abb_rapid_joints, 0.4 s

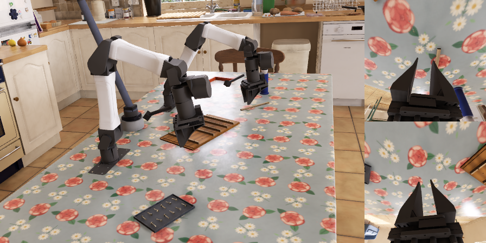R joints 3 3 107 61 87 -17, 342 -288 855, 16 6 -99, -35 94 0, 24. L joints 4 32 77 65 94 38, 459 258 815, 10 7 -99, -57 82 0, 34. Camera 767 -1321 1389, -34 86 -38, 94 34 -7
T_ROB_R: MoveAbsJ [3.3,2.8,106.7,61.1,87.1,-16.7], vmax, fine, tool0;
T_ROB_R: g_MoveTo 24.3;
T_ROB_L: MoveAbsJ [3.9,32.3,77.1,65.2,94.3,38.4], vmax, fine, tool0;
T_ROB_L: g_MoveTo 33.8;

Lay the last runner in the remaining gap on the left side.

T_ROB_R: g_MoveTo 23.9;
T_ROB_L: MoveAbsJ [-3.4,31.4,78.5,63.9,94.8,40.8], vmax, fine, tool0;
